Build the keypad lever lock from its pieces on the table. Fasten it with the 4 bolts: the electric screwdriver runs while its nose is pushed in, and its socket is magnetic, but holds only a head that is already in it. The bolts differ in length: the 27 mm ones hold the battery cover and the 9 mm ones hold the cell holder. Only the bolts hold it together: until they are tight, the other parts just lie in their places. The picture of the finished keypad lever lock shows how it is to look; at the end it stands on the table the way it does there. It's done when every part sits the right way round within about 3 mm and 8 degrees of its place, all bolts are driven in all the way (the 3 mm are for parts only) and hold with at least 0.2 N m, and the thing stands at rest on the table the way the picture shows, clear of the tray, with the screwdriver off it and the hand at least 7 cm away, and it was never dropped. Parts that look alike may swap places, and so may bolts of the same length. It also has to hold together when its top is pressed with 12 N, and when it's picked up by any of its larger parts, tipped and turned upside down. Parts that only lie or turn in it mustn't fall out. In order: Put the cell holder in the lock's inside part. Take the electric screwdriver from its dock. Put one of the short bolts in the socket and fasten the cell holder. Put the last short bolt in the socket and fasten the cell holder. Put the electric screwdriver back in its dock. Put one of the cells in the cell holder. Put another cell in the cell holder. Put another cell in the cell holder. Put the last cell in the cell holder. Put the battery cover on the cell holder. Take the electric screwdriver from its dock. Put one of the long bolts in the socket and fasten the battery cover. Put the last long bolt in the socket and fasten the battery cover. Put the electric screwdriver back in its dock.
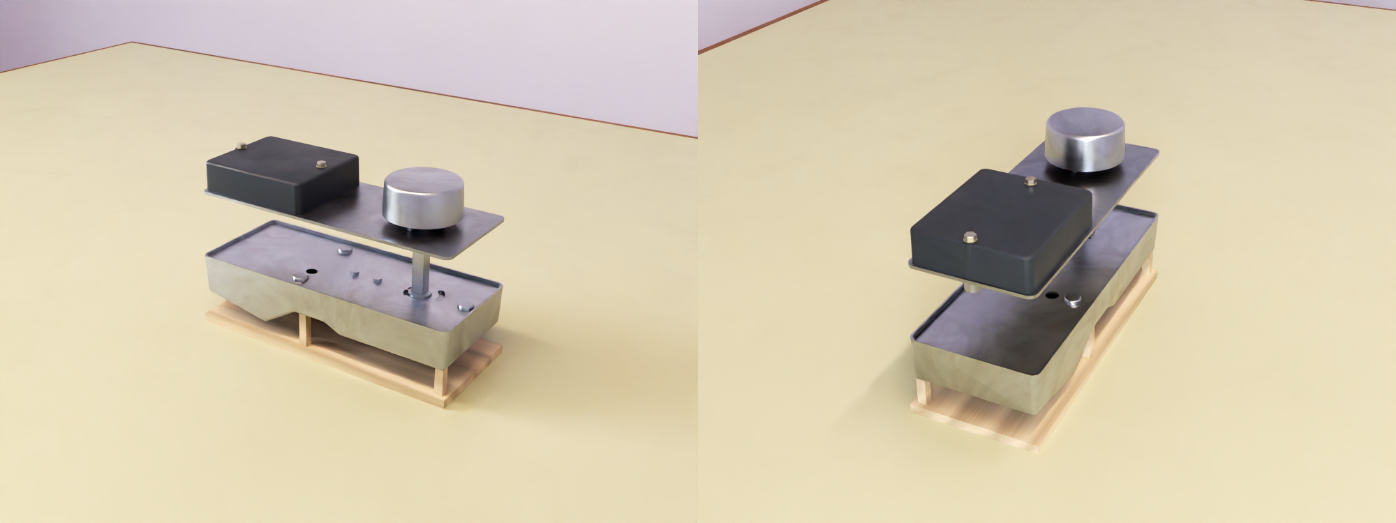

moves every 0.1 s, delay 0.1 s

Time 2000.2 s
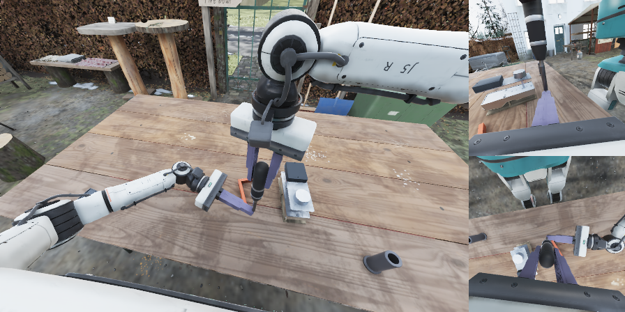C547 R510583306501600499411501545033e584523287 L511629305588526460459500409000e400590283 E509547

R500500499500487500500
R500500500500487500500
R500500500500487500500
R500500500500487500500
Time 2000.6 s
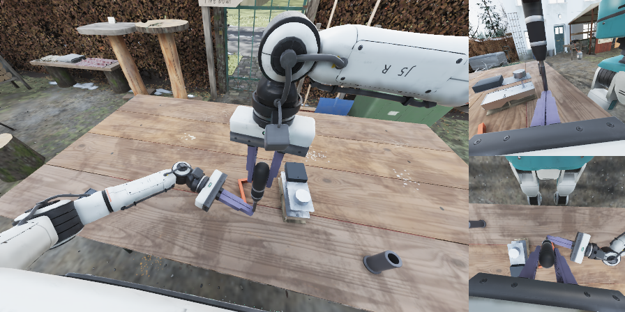C547 R510584305501600500403501524033e584524287 L511629305588526460459500409001e400590283 E509547

R500500499500487500500
R500500499500488500500
R500500500500492500500
hold
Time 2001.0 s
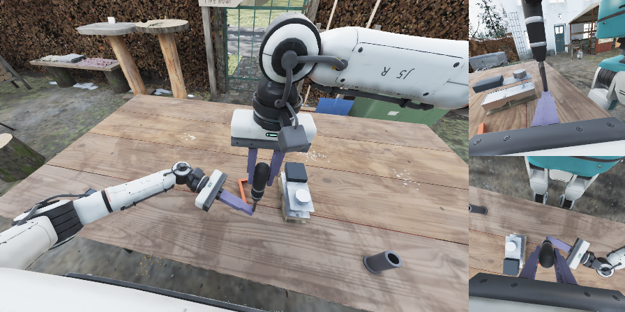C547 R510584305501600500400501508033e584525287 L511629305588527461459500409000e399590283 E509547

hold
R500500500500500500500
hold
hold
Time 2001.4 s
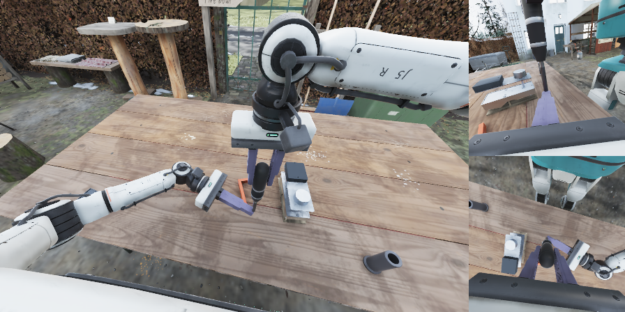C547 R510584305501600500400501506033e584525287 L511629305588527461459500409000e400590283 E509547

hold
hold
Re497531506
hold
